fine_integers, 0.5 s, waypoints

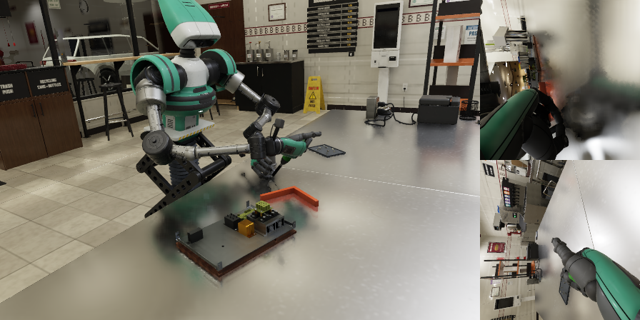R 587 -50 169, -16 96 22, 81 26 -52, 0, tips 66 95 80, 22 47 78, 5 45 77, -12 43 75, -29 45 75. L 494 -104 3, 75 0 -66, 0 100 0, 0, tips 18 -39 107, 20 -51 108, 7 -44 65, -10 -42 58, -22 -41 53. Base. Camera 1034 -1159 484, -51 80 -32, 85 52 -6
58690,-5034,16859,-11535,-7663,-7016,0,6608,9482,8005,2231,4664,7750,472,4490,7652,-1167,4299,7544,-2874,4514,7529,49436,-10421,350,19,22902,58,0,1807,-3882,10673,1968,-5150,10794,655,-4430,6506,-1038,-4160,5830,-2164,-4128,5288,0,0,0

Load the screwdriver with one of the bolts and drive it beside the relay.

57857,-4743,16078,-11578,-7646,-6977,0,6447,9523,8043,2188,4752,7425,474,4535,7199,-1171,4317,7248,-2879,4479,7404,49446,-10409,308,10,22897,41,0,1824,-4202,10501,1939,-4818,10647,653,-4433,6500,-1055,-4178,5808,-2131,-4125,5282,-1,-15,-2
